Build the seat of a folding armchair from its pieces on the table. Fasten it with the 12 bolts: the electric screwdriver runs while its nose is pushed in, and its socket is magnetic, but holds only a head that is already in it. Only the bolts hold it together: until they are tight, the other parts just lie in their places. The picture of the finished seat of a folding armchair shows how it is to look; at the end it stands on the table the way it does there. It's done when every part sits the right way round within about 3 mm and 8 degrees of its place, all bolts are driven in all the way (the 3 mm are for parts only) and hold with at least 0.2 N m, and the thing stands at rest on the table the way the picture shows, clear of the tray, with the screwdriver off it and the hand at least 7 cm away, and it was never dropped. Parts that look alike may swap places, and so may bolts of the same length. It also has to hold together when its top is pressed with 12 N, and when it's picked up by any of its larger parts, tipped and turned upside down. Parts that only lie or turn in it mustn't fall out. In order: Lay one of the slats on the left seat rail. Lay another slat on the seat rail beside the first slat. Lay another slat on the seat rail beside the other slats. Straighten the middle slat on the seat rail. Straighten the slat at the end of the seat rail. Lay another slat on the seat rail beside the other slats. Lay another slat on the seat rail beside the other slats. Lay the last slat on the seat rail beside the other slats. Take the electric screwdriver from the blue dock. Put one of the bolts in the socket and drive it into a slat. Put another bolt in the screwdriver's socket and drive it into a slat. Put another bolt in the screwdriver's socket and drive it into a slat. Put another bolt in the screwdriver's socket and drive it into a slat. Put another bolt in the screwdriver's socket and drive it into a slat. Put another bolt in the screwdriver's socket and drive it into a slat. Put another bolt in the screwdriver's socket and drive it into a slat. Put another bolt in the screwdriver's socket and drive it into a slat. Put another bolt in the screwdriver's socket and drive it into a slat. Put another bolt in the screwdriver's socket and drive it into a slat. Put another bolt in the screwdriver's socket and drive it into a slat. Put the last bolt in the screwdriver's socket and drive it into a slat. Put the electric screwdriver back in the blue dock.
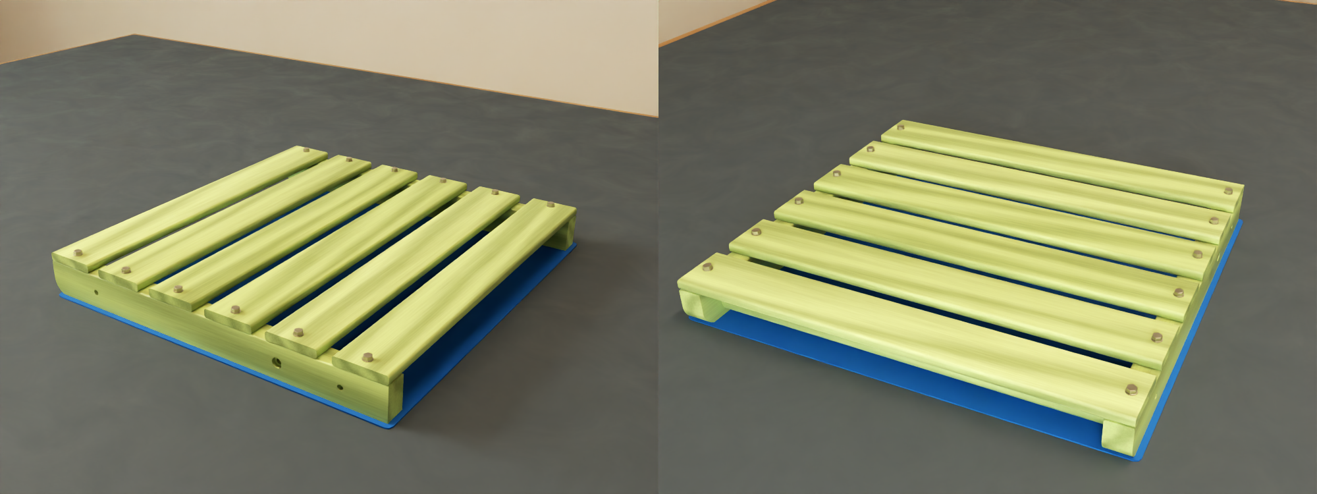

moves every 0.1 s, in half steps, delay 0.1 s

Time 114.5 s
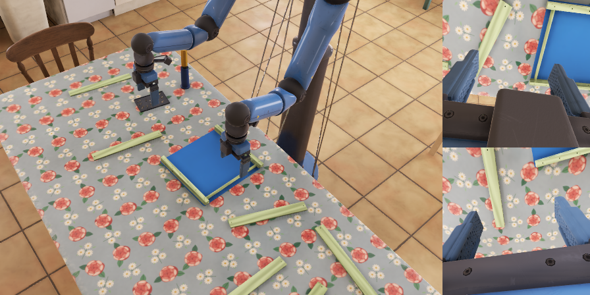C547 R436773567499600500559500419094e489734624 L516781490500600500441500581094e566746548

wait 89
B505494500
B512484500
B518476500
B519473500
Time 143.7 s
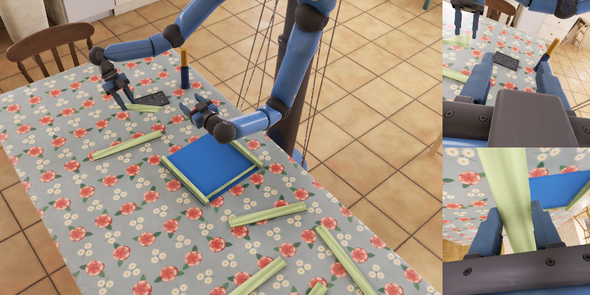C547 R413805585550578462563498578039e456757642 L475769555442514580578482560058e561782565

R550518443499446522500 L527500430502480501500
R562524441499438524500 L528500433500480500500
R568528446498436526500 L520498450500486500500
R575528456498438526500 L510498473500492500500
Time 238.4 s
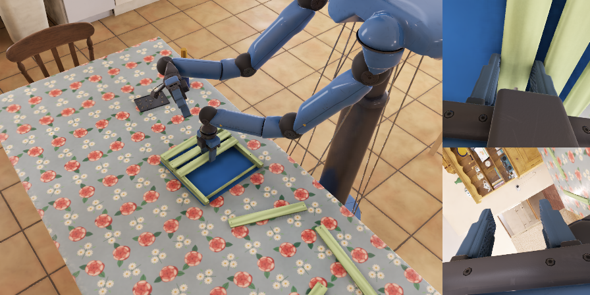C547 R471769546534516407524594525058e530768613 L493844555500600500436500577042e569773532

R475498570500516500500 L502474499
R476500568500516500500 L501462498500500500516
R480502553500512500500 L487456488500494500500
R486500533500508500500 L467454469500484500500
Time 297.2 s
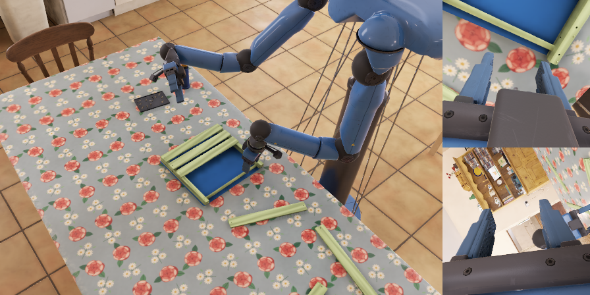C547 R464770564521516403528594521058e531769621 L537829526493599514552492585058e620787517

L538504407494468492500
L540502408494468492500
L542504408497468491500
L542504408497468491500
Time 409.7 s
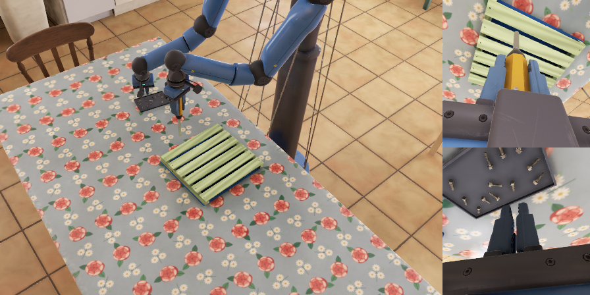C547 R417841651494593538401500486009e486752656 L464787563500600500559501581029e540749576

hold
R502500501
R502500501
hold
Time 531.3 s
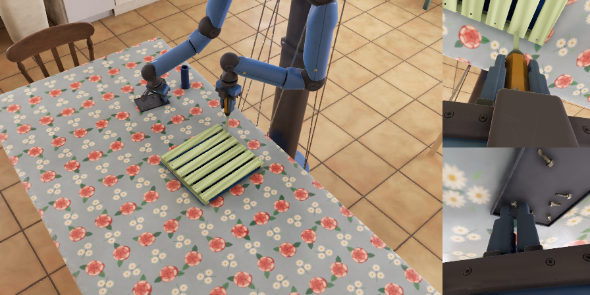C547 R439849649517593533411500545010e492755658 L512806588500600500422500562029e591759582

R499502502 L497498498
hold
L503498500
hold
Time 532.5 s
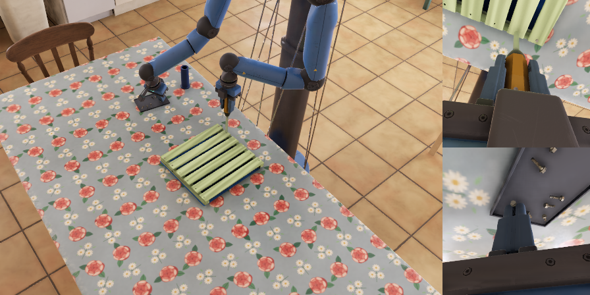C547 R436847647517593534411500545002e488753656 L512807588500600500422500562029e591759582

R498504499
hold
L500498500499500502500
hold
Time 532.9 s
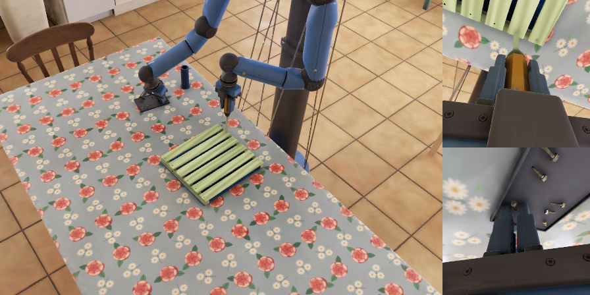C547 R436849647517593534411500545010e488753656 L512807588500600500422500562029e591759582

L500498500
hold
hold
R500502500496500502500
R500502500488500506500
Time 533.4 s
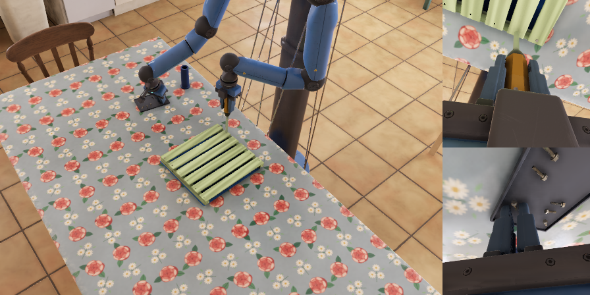C547 R436849646517593533411500545010e489753656 L512807588500600500422500562029e591759582

R502504501480500510500
R502504501475500514500
R501504498472500514500
R500504500472500514500
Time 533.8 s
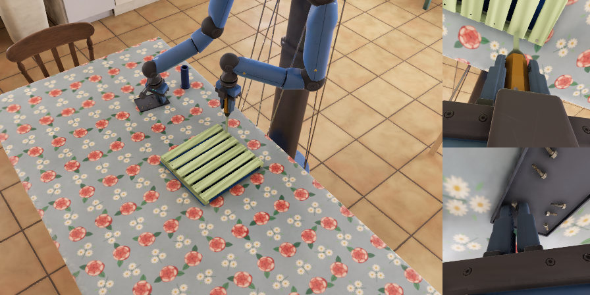C547 R436849647509598518411500545010e499757662 L512807588500600500422500562029e591759582

R498502499479500512500
R498500499486500509500
R498502499491500506500
hold
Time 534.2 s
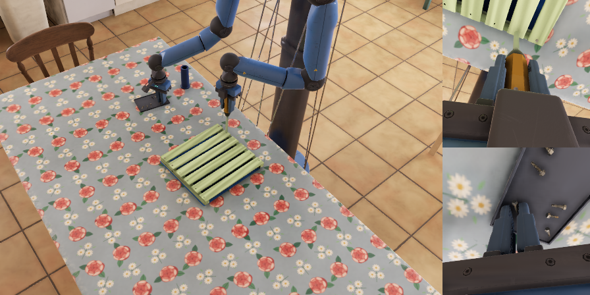C547 R436850646501600503411499545010e505758666 L512807588500600500422500562029e591759582

R500502500
R502502501501500498490
hold
hold
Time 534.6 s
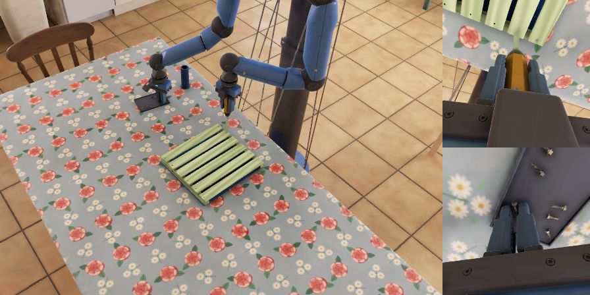C547 R436850646501600502411500545010e505758666 L512807588500600500422500562029e591759582

hold
hold
hold
hold
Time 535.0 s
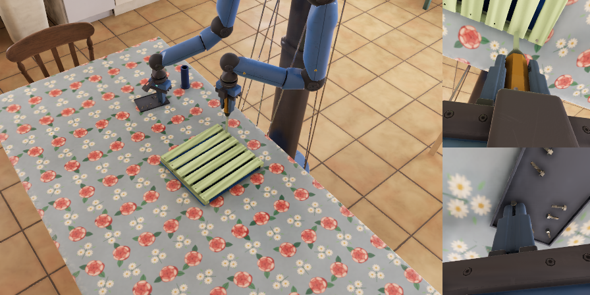C547 R436850646501600502411500545002e505758666 L512807588500600500422500562029e591759582

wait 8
R500498500
R501480498499500502500 L500502500
R502460494495500504500 L500506500
R507456478481498508500 L500508500
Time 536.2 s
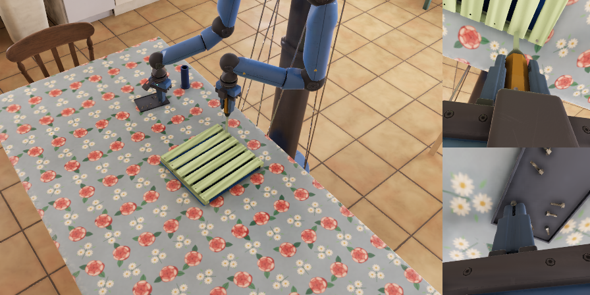C547 R436845646500600501411499546002e508759667 L512807588500600500422500562029e591759582

R511464456466498515500 L500510500
R516474435453498522500 L500510500
R516482422444498525500
R515484419440498527500
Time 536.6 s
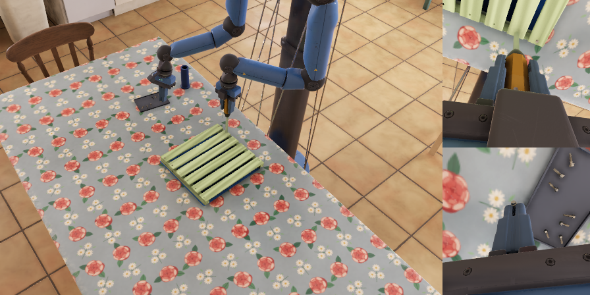C547 R439840635488596474410500544002e517760669 L512808589500600500422500562029e591759582

R515480419438498529500 L500508500
R516478425438498529500
R517478430442498527500
R515478436446500525500
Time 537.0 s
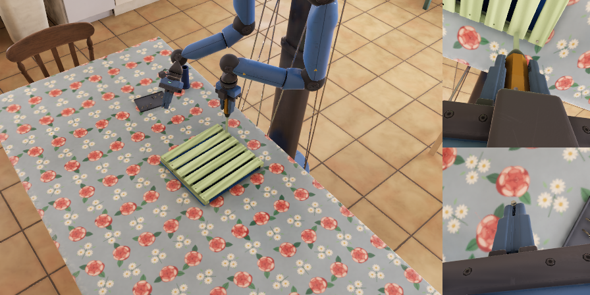C547 R443835616469567432409501541002e529759672 L512808589500600500422500562029e591759582

R514480441450500523500
R513480445450500523500
R513480445450498523500
R509482452457500520500 L500508500
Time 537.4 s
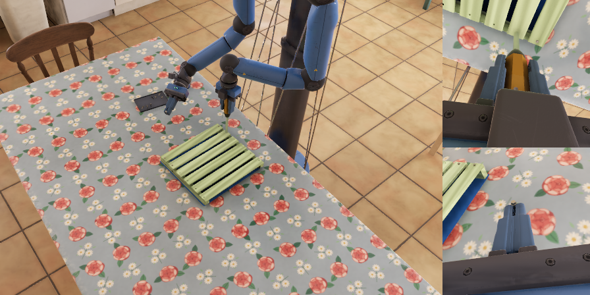C547 R447831605462536415409501541002e528759672 L512808589500600500422500562029e591759582

R500488463475500514500
R498494476488500506500
R498496486
L500508500
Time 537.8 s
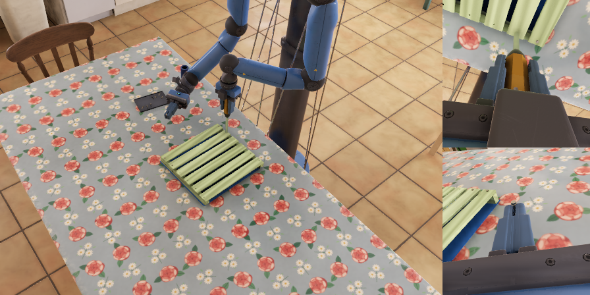C547 R447829598460517410409500541002e520760670 L512809589500600500422501562029e591759582

R500500497
R500500497 L501508498
hold
R500500497
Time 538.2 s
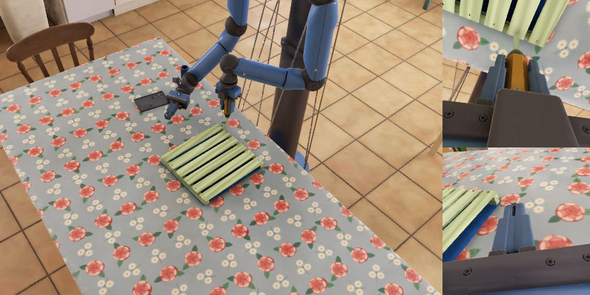C547 R447829597460518410409500540002e520760670 L512809589500600500422500562029e591759582

hold
hold
hold
hold
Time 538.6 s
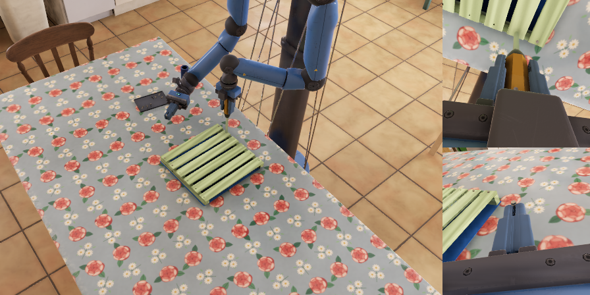C547 R447829597460518410409500540002e520760670 L512809589500600500422500562029e591759582

L500508500
hold
hold
hold
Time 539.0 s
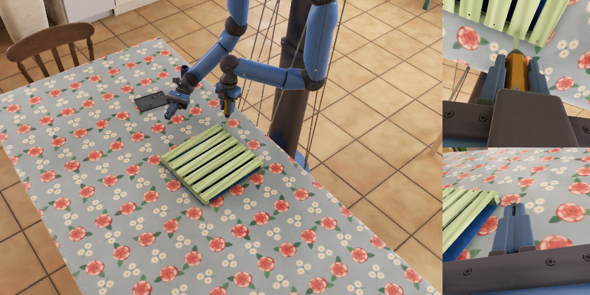C547 R447829597460518410409500540002e520760670 L512809589500600500422500562029e591759582

L501508498
hold
L500508500
hold
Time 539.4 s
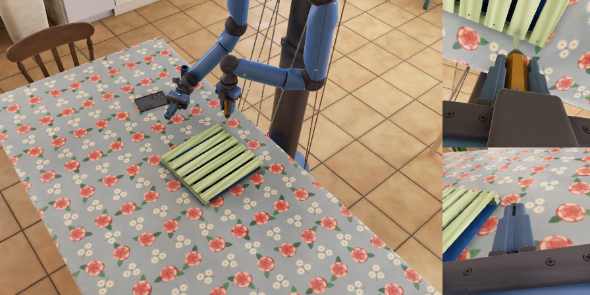C547 R447829597460518410409500540002e520760670 L512809589500600500422500562029e591759582

hold
hold
hold
hold
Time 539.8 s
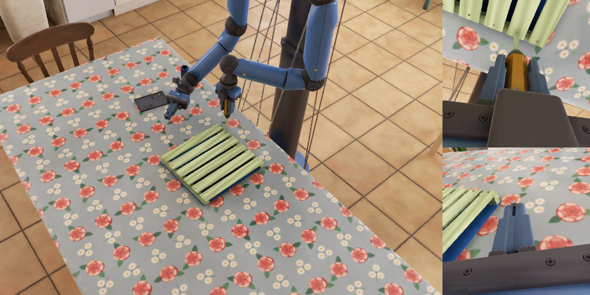C547 R447829597460518410409500540002e520760670 L512809589500600500422500562029e591759582

L500508500
hold
L501508498
hold
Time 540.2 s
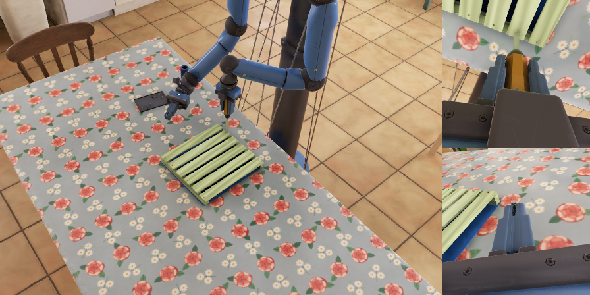C547 R447829597460518410409500540002e520760670 L512810589500600500422500562029e591759582

hold
hold
hold
hold
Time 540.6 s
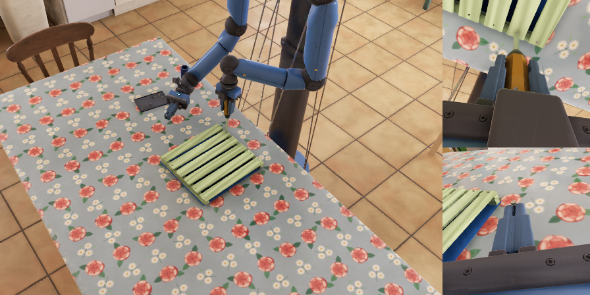C547 R447829597460518410409500540002e520760670 L512810589500600500422500562029e591759582

hold
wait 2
L500502500
L500484500
L492466501
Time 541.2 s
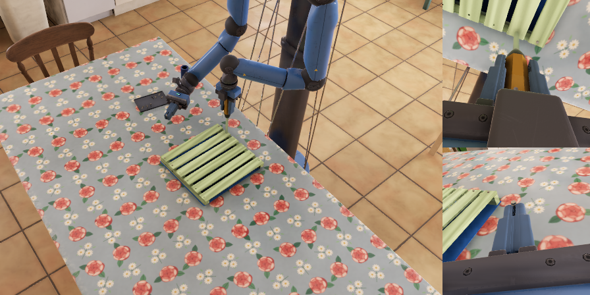C547 R447829597460518410409500540002e520760670 L512808589500600500422500562029e591759582

L466458505
L440462510
R499500502 L419470512
L403472513
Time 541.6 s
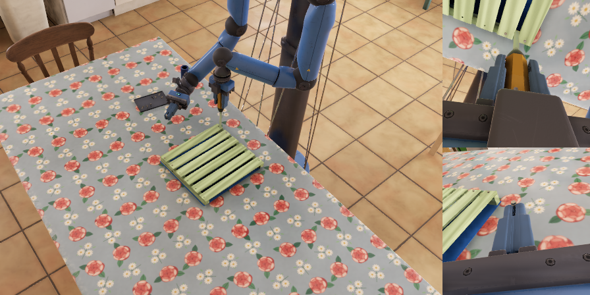C547 R447829597460518410409500540002e520760670 L500800590500600500422500562029e578759583

L396472512
L397474511
L397472511
L400472510
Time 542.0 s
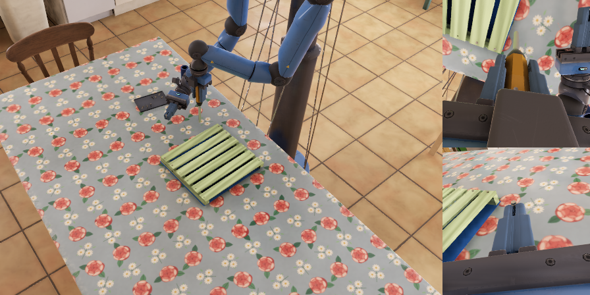C547 R447829597460518410409500540002e520760670 L477795593500600500422501562029e554755585

L400472510
L402474511
L404472511
L416474512
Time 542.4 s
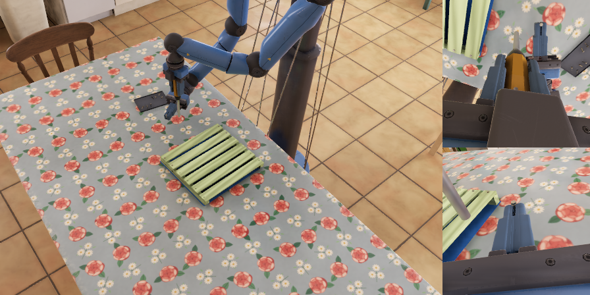C547 R447829597460518410409500540002e520760670 L458790595500600500422501562029e538748587

L444488508
L473500502
L490502500
L496500499
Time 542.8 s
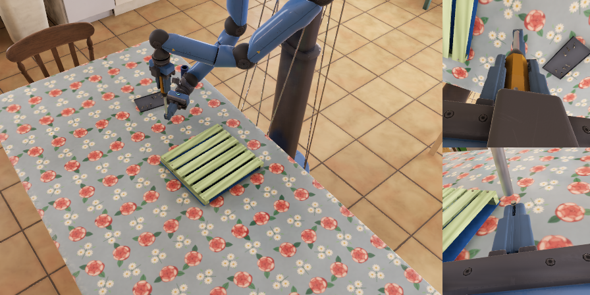C547 R447829597460518410409500540002e520760670 L447788596500600500422500562029e526740588

L500500500
hold
hold
hold
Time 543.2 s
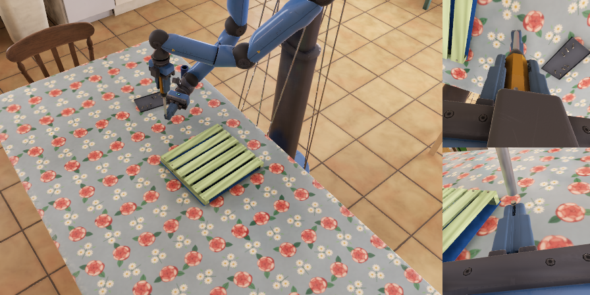C547 R447829597460518410409500540002e520760670 L447789596500600500422500562029e526740588

hold
hold
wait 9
L502500501
L502504504
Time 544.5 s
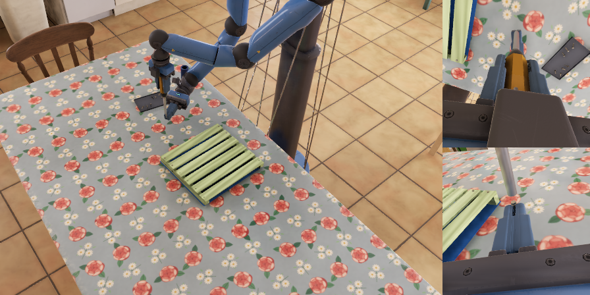C547 R447829597460518410409500540002e520760670 L447789596500600500422500562029e526740588

L502506504
L500504503
L500502500
L500502500
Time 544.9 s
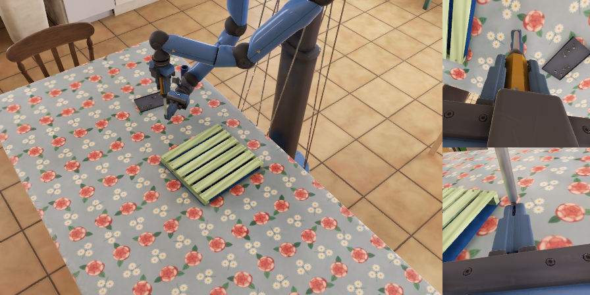C547 R447829597460518410409500540002e520760670 L447790597500600500422500562029e526740589

L501502498
hold
L503500500501506498500
L503500502501522498500
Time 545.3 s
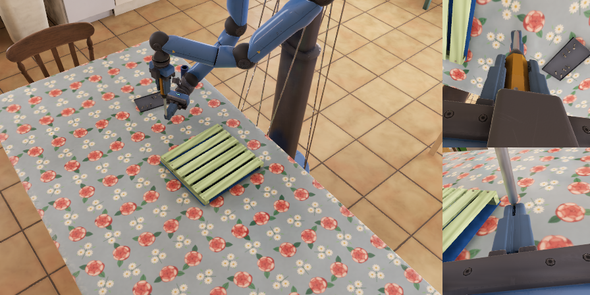C547 R447829597460518410409500540002e520760670 L447791597500600500423500564029e526740588

L500500503500534500500
L499500502500536500500
L497500500500536500500
L500500497500536500500
